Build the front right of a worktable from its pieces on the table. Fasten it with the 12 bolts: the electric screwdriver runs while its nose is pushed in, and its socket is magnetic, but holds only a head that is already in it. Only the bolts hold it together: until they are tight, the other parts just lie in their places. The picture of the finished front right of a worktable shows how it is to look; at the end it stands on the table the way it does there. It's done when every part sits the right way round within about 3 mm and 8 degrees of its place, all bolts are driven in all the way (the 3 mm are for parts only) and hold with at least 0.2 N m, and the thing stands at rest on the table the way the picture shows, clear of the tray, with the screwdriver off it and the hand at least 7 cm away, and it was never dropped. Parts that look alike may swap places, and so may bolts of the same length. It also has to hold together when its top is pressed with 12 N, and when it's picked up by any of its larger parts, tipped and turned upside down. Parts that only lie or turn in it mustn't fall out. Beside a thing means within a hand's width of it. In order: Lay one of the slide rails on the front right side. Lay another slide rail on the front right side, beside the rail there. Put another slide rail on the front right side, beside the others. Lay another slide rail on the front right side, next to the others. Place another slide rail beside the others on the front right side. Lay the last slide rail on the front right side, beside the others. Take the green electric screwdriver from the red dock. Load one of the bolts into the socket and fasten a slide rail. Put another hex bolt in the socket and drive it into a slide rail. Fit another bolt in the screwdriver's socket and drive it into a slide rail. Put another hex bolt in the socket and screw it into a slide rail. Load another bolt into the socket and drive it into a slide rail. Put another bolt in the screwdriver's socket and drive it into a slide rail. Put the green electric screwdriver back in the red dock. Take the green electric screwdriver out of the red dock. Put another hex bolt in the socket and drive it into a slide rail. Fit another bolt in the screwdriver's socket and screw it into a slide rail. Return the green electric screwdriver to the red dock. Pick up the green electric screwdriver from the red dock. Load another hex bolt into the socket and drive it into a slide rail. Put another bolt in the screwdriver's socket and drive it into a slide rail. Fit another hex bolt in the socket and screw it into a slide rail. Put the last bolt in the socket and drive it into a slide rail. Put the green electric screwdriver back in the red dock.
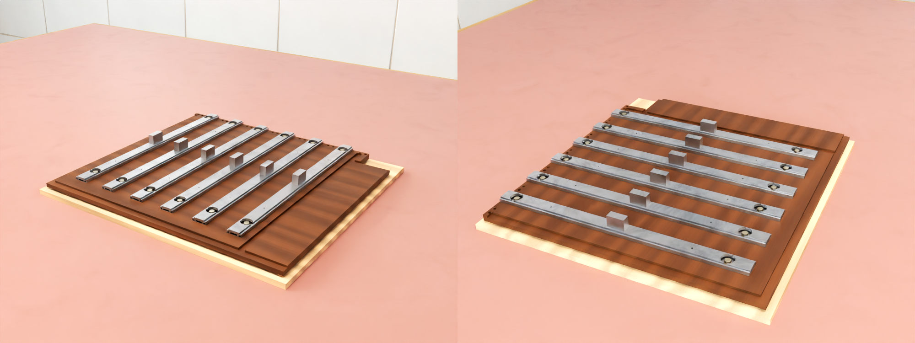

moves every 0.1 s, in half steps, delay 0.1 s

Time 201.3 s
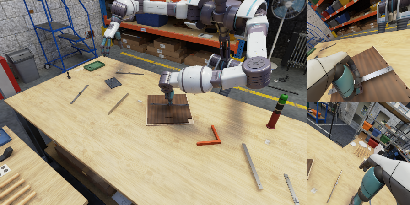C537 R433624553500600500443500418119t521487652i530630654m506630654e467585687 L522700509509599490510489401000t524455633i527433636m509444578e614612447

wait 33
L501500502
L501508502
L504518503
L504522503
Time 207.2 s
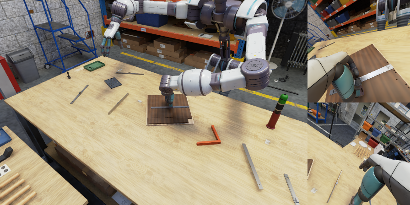C537 R433624553500600500443500418119t521487652i530630654m506630655e467585687 L523706510509599490510489401005t524461633i527424635m509446590e614615448

hold
hold
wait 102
L500488500
L501470497t500501500i500499500
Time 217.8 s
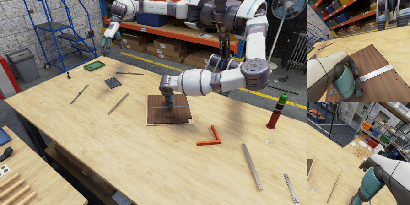C537 R433624553500600500443500418119t521487652i530630654m506630655e467585687 L523706510509599490510489401005t524460633i527424635m509446593e614615448

L508454489500498500500t500505500i499495500
L517446477500492500500t500508501i499492500e531468482
L533458452500482500500t500511501i499490500
L550482429502474499500t500511501i499489500e588480476
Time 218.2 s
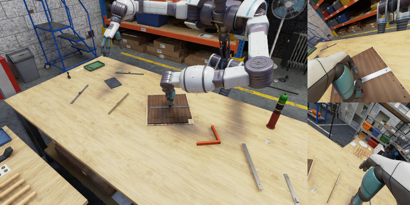C537 R432624553500600500443500418119t521487652i530630654m506630654e467585687 L524697507509599490512489401012t524464634i526419635m509445593e618610446

L561500416502470499500
L562504413500470500500t500504499
L563504417500470500500e601488488
L563500419500470500500
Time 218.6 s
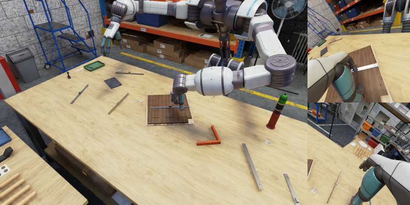C537 R433624553500600500443500418119t521487652i530630654m506630654e467585687 L536696491511599492532489406028t524475634i525409635m509445593e638608442

L563498419500470500500
L563498417500470500500e595482502
L567500415500470500500
L565498416500470500500
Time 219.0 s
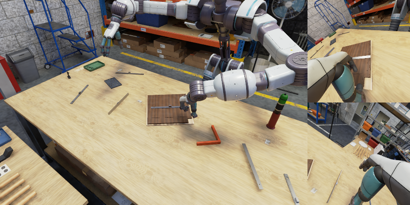C537 R433623553500600499443499418119t521487652i530630654m506630655e467585687 L550695473512599495553490416028t524475633i525408635m509445593e659604441

L563498417500470500500e583484513
L565496416499470498500
L565496416499468498500
L567502419500468500500
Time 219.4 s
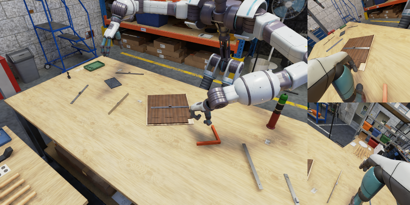C537 R433623553500600499443499418119t521487652i530630654m506630654e467584687 L564694455513599498570490430028t524475633i525408635m509445593e678601444

L565498420498470501500e565484519
L565498420499470498500
L565498420500470500500
L569498418500470500500
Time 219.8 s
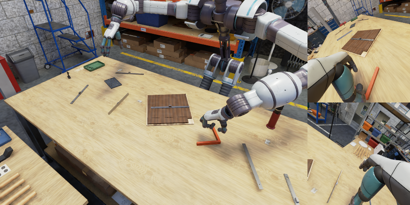C537 R433624553500600500443500418119t521487652i530630654m506630654e467585687 L578694438513599501585490448028t524475633i525408635m509445593e692598448

L571500417498470501500
L569504418497470499500e542486518
L563504417499470498500
L560502414500470500500
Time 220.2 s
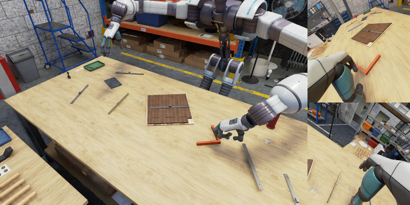C537 R433624553500600500443499418119t521487652i530630654m506630654e467585687 L593695420512599504594490468028t524475633i525408635m509445593e703597452

L561502416498470501500
L563502424497470499500
L556508432499474498500
L544520443500478500500e504498503
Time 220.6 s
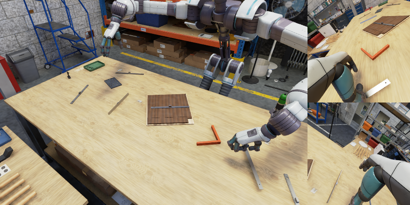C537 R433624553500600500443499418119t521487652i530630654m506630655e467585687 L606695403511599507599490490028t524475633i525408635m509445593e708596455

L526532465500486500500
L508534486
L500526500497500499500
hold
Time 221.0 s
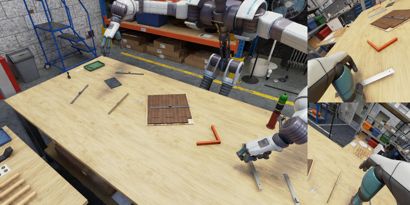C537 R433624553500600500443500418119t521487652i530630654m506630655e467585687 L612700395510599509599490501028t524475633i525408635m509445593e708597455

hold
hold
hold
hold
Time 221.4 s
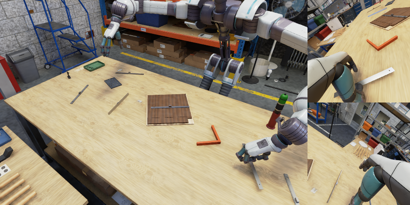C537 R433623553500600500443500418119t521487652i530630654m506630654e467585687 L612701395510599507599490501028t524475633i525408635m509445593e708597455

hold
hold
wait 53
L500504500501500502500
L502512499500500509500
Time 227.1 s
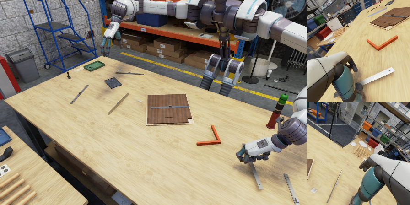C537 R433624553500600500443500418119t521487652i530630654m506630654e467585687 L612701395510599508599490501028t524475633i525408635m509445593e708597455

L501520497501498513500
L501524497500498516500
L501524497499498514500
L503524496
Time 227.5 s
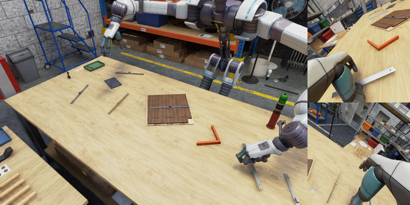C537 R433624553500600500443500418119t521487652i530630654m506630655e467585687 L612705394502600508600498502028t524475633i525408635m509445593e708599456

L501522497499500503500
L497520499
L496514500
L492506502
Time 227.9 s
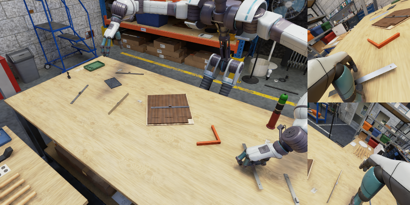C537 R433624553500600500443500418119t521487652i530630654m506630654e467585687 L612710394498600508600502502028t524475633i525408635m509445593e708601456

L489500501
L489496501
L488494500
L488496500
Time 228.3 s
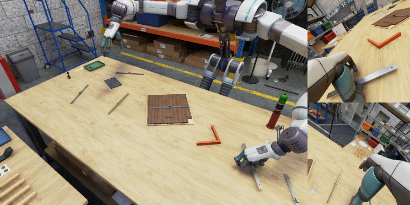C537 R433624553500600500443500418119t521487652i530630654m506630655e467585687 L610710394498600508600502502028t524475633i525408635m509445593e707602455

L488494500
L491488500
L494480501499500498500t500496500i500503500
L495472503500500496500t500493500i500507500
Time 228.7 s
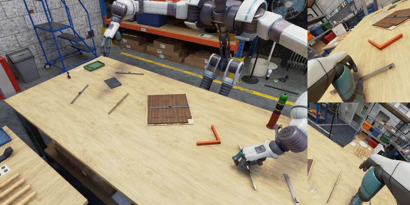C537 R433624553500600500443500418119t521487652i530630654m506630654e467585687 L607709394498600508600502502028t524475633i525408635m509445593e706602455

L495472503501500493500t500490500i501510500
L496480505500500488500t500497500i500501500e492484493
L496488505501502486500t501496498i501504498m500500498
L495488503500502488500t501491496i502509496m500501496
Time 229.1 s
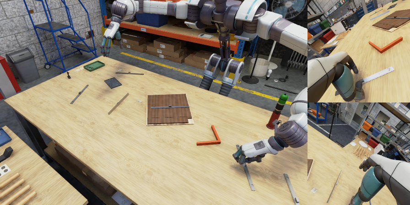C537 R433624553500600500443500418119t521487652i530630654m506630654e467584687 L607704395504600507600496502016t524467633i525416635m509445593e706599454

L497494502500500491500t501487495i502514494
L500496500500500496500t501488496i502512496m500500496
Lt501491498i501508498m500500496
Lt500496500i500504501m500500496
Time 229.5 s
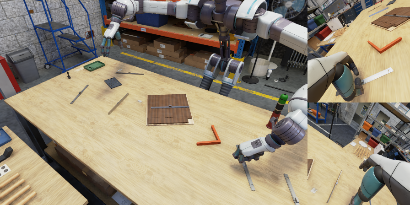C537 R433624553500600500443500418119t521487652i530630654m506630654e467584687 L606702395510599507599490502000t525456629i528428630m509446588e704598453

Lt498510505i498490506m500499504
Lm500498505
Lt499510504
Lm500500504
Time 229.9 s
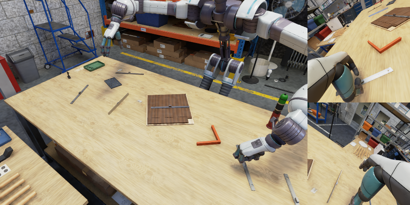C537 R433624553500600500443500418119t521487652i530630654m506630654e467584687 L606702395510599508599490501005t524460632i526423634m509445589e704598453

hold
Lm500501502
hold
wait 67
L498504501
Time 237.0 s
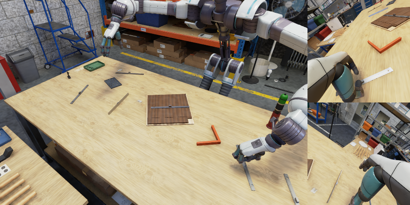C537 R433624553500600500443500418119t521487652i530630654m506630655e467584687 L606702395510599507599490501011t524464634i526420635m509445593e704598453

L497518499
L497528499
L500530500
L503526501
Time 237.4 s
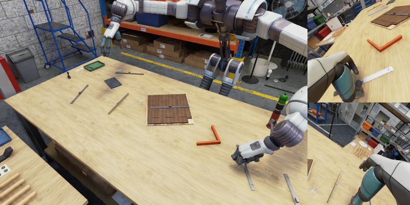C537 R433624553500600500443500418119t521487652i530630654m506630654e467584687 L606706395510599508599490501011t524464634i526420635m509445593e703599453

L501522502
L498516501
hold
hold
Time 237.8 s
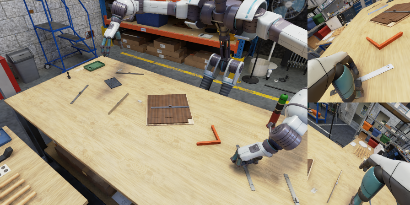C537 R433624553500600500443500418119t521487652i530630654m506630654e467584687 L606710395510599508599490501011t524464634i526420635m509445593e702601452

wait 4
Lt500499500i500501500
Lt500496500i500504500
Lt500495500i501505500
Li501505500
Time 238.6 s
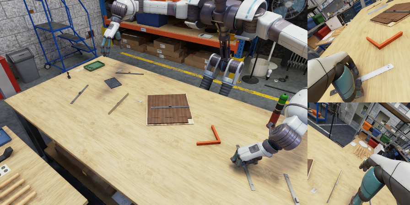C537 R433624553500600500443500418119t521487652i530630654m506630655e467584687 L606710395510599507599490501007t524461634i526422635m509445593e702601452

Lt500497500i501505500
Lt500498500i500505500
Lt500497500i500505500
Lt500496500i500505500
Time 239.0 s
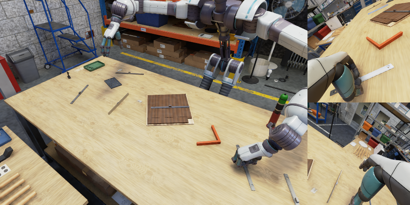C537 R433624553500600500443500418119t521487652i530630654m506630654e467584687 L606710395510599507599490501000t524458634i527429635m509445593e702601452

Lt500496500i501505500
L500500500t500500499i500501499
Lt500498498i500501498m500500498
Lm500501496
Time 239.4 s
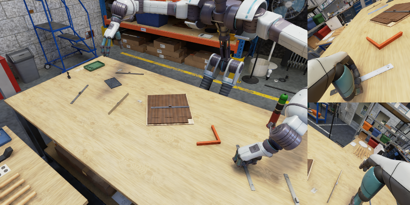C537 R433624553500600500443500418119t521487652i530630654m506630654e467584687 L606710395510599507599490501000t524456634i528433635m509445593e702601453

Lt500496498i500503499
Lt501495498i501504499m500500496
Lm500500496
Lt501494497i501505498m500500496
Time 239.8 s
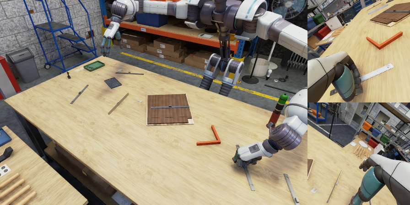C537 R433624553500600500443500418119t521487652i530630654m506630654e467584687 L606710395510599507599490502000t524456633i528433635m509446588e702601452

Lt501493497m500500496
Li501506497m500500496
Lt501492497m500500496
Lm500500496
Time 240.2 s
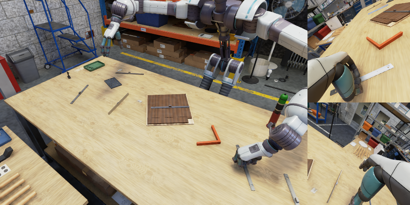C537 R433624553500600500443500418119t521487652i530630654m506630654e467584687 L606710395510599507599490502000t524456633i528433635m509446583e702601452

Lm500499497
L500492500
L500476500m500499499
L500454500m500499499
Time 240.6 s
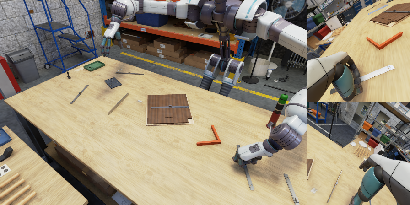C537 R433624553500600500443500418119t521487652i530630654m506630654e467584687 L606709395510599508599490501000t524455634i528433635m509445580e702601453

L501438502
L491434517502504499500e516474505
L470442542502512499500
L454460565500520500500
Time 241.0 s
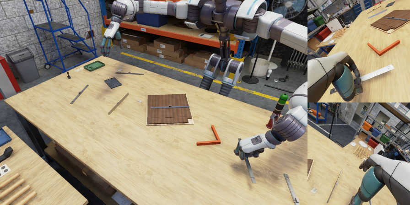C537 R433624553500600500443500418119t521487652i530630654m506630655e467585687 L605697398510599508599490499000t524455634i528433635m509444579e706596454

L444478577500526500500
L444494584502530499500e480498488
L444498584502530499500
L445498581502530499500
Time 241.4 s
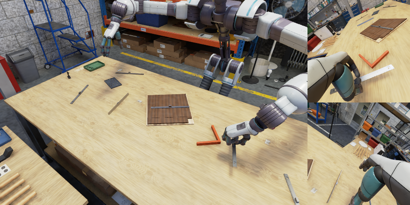C537 R433624553500600500443500418119t521487652i530630654m506630654e466585687 L594693415512599505597489480000t524455634i528433635m509444579e704595453

L444496581503530501500
L444498584501530502500
L441498588500530500500e458502482
L441498588502530499500
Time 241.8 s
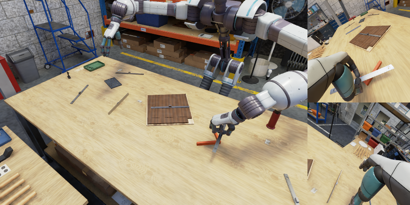C537 R433623553500600500443500418119t521487652i530630654m506630654e466585687 L582692432513599502590489459000t524455634i528433635m509444579e698597450

L440498586502530499500
L440502586502528499500e442510482
L438502587501528502500
L439502589501530502500e432510481
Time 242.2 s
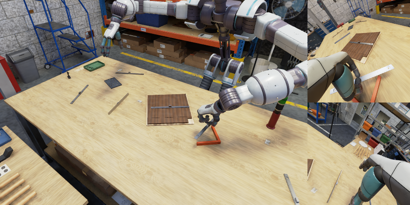C537 R433623553500600500443500418119t521487652i530630654m506630654e466585687 L569692451513599499579489440000t524455634i528433635m509444579e686598446

L441506592502530499500
L441498588500530500500
L445496586501530502500e422506488
L447498586501530502500
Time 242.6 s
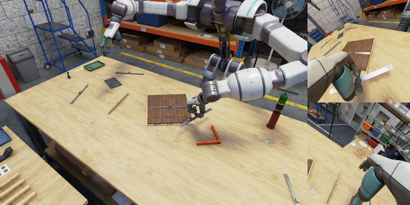C537 R433623553500600500443500418119t521487652i530630654m506630654e466585687 L556693470513599496564489424000t524455634i528433635m509444579e671601442

L445498590500530500500
L441500592502528499500e404512496
L438500590502528499500
L436498586500530500500
